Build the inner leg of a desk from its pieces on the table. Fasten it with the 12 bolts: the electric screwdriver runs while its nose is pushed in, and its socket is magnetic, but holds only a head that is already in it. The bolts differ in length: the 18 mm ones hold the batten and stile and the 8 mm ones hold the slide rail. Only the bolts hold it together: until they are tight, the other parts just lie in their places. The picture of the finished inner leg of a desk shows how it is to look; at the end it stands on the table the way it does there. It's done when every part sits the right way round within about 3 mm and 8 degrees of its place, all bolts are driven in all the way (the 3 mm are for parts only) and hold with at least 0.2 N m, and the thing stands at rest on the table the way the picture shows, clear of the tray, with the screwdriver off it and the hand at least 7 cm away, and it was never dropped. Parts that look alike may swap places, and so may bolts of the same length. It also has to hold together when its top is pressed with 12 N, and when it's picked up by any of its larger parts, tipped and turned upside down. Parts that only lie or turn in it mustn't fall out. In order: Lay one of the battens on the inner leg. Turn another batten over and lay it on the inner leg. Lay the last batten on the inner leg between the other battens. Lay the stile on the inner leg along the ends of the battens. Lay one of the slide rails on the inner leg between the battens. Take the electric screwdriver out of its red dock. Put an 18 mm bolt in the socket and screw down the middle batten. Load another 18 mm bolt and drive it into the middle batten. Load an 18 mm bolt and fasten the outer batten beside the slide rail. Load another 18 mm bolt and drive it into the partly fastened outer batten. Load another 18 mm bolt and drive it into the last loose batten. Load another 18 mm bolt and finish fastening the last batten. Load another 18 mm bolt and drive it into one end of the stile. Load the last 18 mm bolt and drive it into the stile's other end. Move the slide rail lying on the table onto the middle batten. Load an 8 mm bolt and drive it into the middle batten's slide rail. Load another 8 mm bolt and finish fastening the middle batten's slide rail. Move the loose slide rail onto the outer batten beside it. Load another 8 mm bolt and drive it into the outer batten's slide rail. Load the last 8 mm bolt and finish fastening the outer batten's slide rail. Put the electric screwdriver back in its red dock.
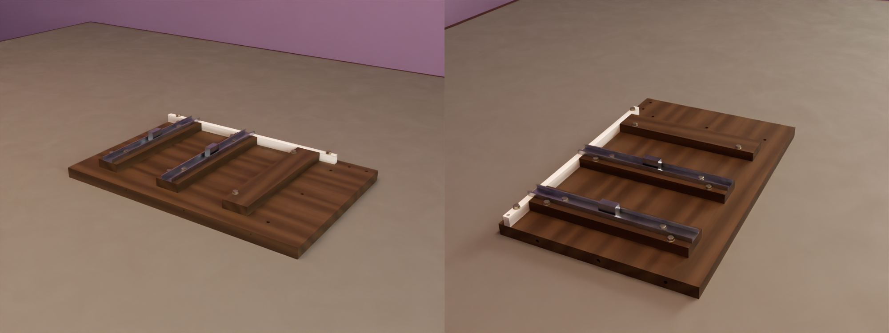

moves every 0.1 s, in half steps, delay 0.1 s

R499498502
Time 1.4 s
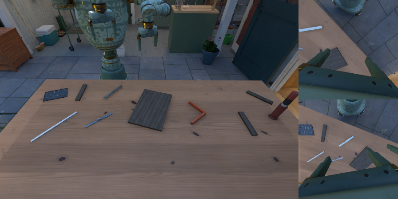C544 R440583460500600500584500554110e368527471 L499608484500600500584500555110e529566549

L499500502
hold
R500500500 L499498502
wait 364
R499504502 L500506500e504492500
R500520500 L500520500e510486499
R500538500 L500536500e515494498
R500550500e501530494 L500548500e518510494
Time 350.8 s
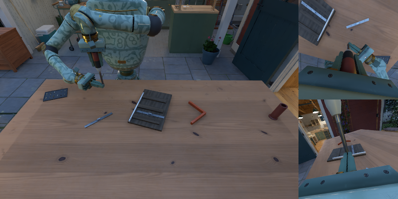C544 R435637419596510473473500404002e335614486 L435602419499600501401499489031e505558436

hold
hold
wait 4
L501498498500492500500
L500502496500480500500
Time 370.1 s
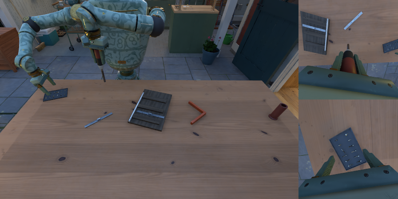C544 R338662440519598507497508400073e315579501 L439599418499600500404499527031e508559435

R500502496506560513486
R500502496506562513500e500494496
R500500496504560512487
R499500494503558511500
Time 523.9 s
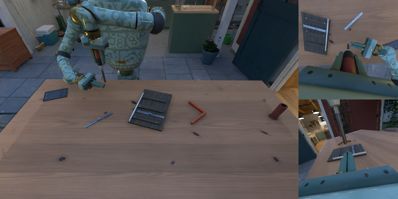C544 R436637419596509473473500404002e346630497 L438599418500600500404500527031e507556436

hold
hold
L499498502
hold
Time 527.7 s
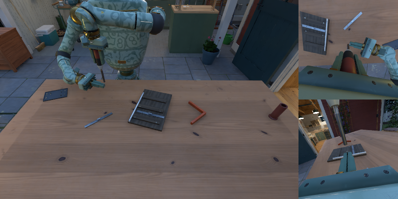C544 R436637419596509473473500404002e346630497 L437599419500600500404500527031e507556436

L487510506
L491510504
L496510502
L500508500
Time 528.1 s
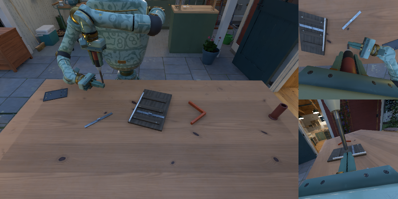C544 R436637419596509473473500404002e346630497 L435602419500600500404500527031e505558436

L502504501
L502502501
L499502502
hold
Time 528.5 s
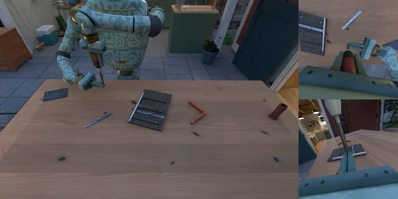C544 R436637419596510473473500404002e346630497 L435603419500600500404500527031e505559435

hold
L502498501
hold
hold
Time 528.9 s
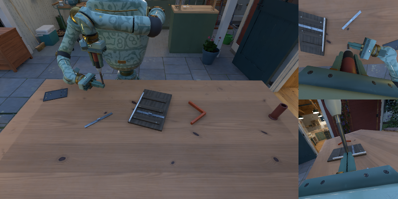C544 R436637419596510473473500404002e346630497 L435603419500600500404500527031e505559435

hold
L499500502500508500500
L501500503500526500500
L501500503500544500500
L497500501502550501500
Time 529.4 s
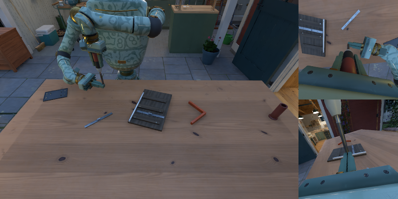C544 R436637419596510473473500404002e346630496 L435603419500600500408500540031e505561435

L497500498502550501500
L499498497500550500500
L504498500499550502500
L505500503499550502500e500528500
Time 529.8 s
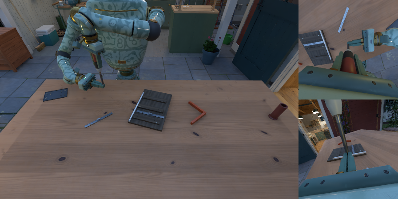C544 R436637419596510473473500404002e346630496 L435603419500600501430499572031e504565435

L504500505500532500500
L500500504500488500500
L497500505500450500500
R502496501 L496500502500432500500
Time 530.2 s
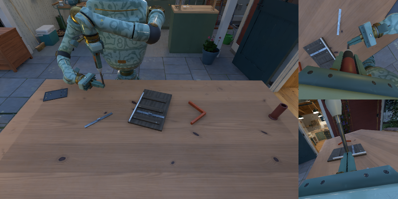C544 R436637419596510473473500404002e346629497 L435604419499600500435500576031e504566435

L497500501502426501500
L500498500502426501500
L501500498501426503500
L502498501499426502500
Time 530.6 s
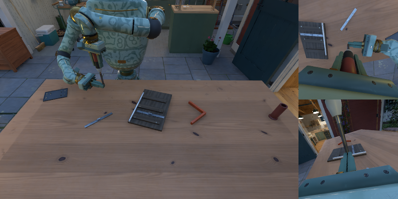C544 R436637419596509473473500404002e346629497 L435604419500600500405500531031e505559436

L501498503499426502500
L500498504499428502500
L499498502500442500500
L499498502500476500500
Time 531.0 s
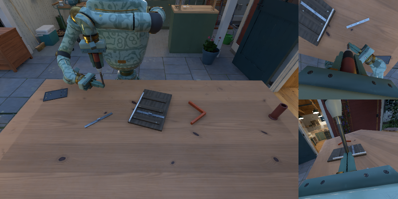C544 R436637419596509473473500404001e346629497 L435604419500600500403500478031e505553436

L500498500499508502500
L500496500501528503500
L500496500501530503500
L499498502499518502500
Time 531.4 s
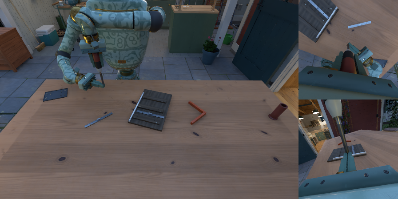C544 R436637419596509473473500404001e346629497 L435604419500600500401500484031e506555436

hold
hold
L500496500
hold
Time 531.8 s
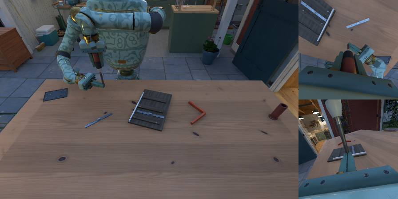C544 R436637419596509473473500404001e346629497 L435604419500600500401500489031e506555436

hold
hold
hold
hold
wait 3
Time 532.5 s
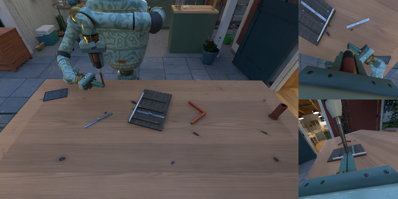C544 R436637419596509473473500404001e346629497 L435604419500600500401500489031e506555436

hold
hold
hold
hold
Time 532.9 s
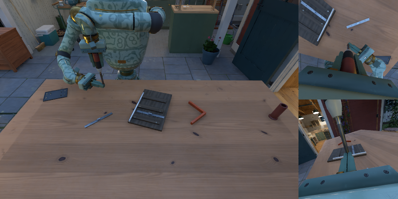C544 R436637419596509473473500404001e346629497 L435604419500600500401500489031e506555436

hold
hold
hold
hold
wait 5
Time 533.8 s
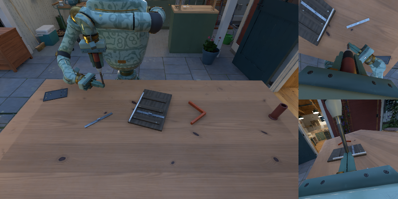C544 R436637419596509473473500404001e346629497 L435604419500600500401500489031e506555436

R502500501500500500523
hold
hold
hold
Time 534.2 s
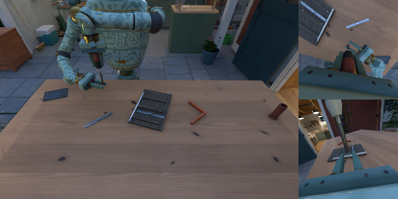C544 R436637419596509473473500404024e346629497 L435604419499600500401499489031e506555436

R492498502 L506498501
R475498506 L519496500
R458500512504500500500 L541500502500504500500
R440500517515502502500 L563508508501510498500
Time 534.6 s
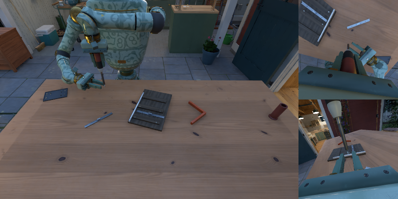C544 R431637420596510473473502404024e343628499 L440604419499600499400499490031e511555436

R433504517531504503500 L579522513501512498500
R439510514549508504500 L581534517500514500500
R447514510561512504503 L583542518500516500500
R450516509565514505500 L586544517501518498500e582548515
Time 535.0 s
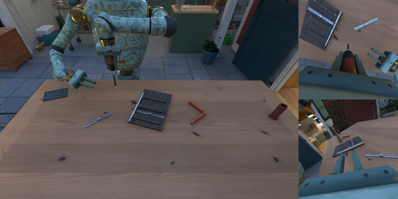C544 R417639424594522472466532411024e333618503 L457611422499600499400499501031e528562437

R452516510565516505500 L586544520501518498500
R453516511562518505495 L582544523503518499500
R453516511561520507494 L581544524501516498500
R450516509561524507500 L581542521501516498500
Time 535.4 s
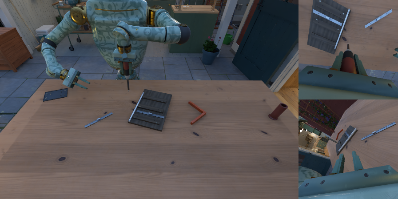C544 R407643426589538474454567441021e325607502 L475621426499600500401499513031e546572442

R447516510562528505500 L581538521500516500500
R446516511561530507500 L581536521500516500500
R448516512560532509500 L568532519501514498500
R449516511560536509500 L544522513501510498500
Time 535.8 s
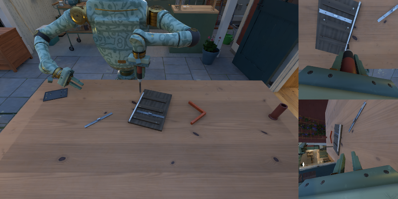C544 R396646428581554476443581488021e319596503 L491629430499600500403499525031e561579452

R447518510559538508497 L522510506
R446518511556540509507 L508502502
R448516512555542510500
R449516511552544511500
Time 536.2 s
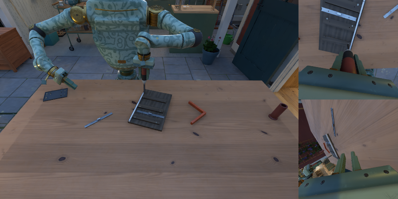C544 R384650431571568480442572539018e317588503 L494631431499600500404499527031e563580455

R449514511549548512500
R447512510549550512500
R446512511547550512503
R446512511544552513500
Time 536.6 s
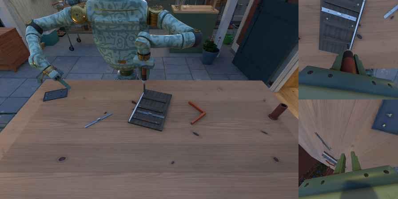C544 R373653433558580483460545580021e315583504 L494631431499600500404499527031e563580455

R446512511541554513494
R446512511538556514500
R446514511537558516500
R446514511536558515500
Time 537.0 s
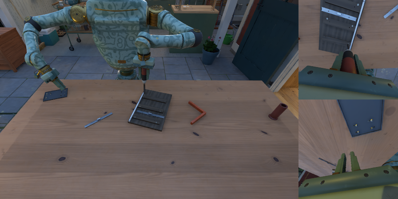C544 R361656435543590487496516599015e314579505 L494631431499600500404499527031e563580455

R447512510531558514500
R449510511527556517500
R448510512525558517503
R446512511522560518500
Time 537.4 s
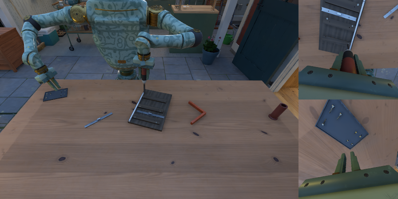C544 R350659437528596492538497592018e314578505 L494631431499600500404499527031e563580455

R443512512522562518494
R443512512519564519500
R446510511515564521493
R450510512512562522500
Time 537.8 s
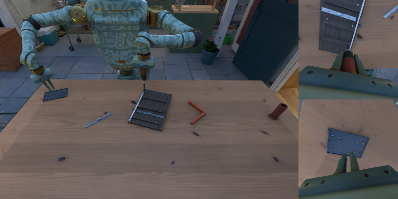C544 R337662439511599497577494564011e314577505 L494631431499600500404499527031e563580455

R459508510508554517500
R470506507506538513500
R482502506504522509500
R493500503
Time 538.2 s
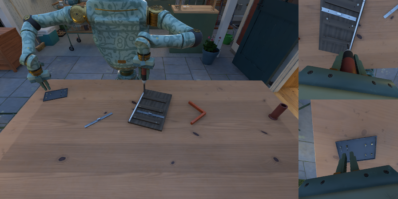C544 R330663441500600500593500538011e314578505 L494631431499600500404499527031e563580455

hold
hold
hold
hold
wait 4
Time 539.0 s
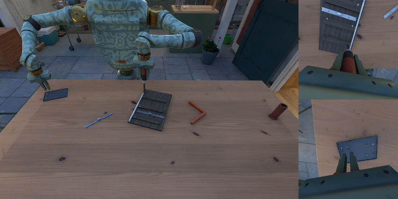C544 R330663441500600500593500537011e314578505 L494631431499600500404499527031e563580455

hold
hold
hold
hold
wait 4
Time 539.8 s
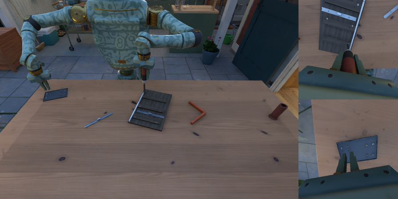C544 R330663441500600500593500537011e314578505 L494631431499600500404499527031e563580455

hold
hold
hold
hold
hold
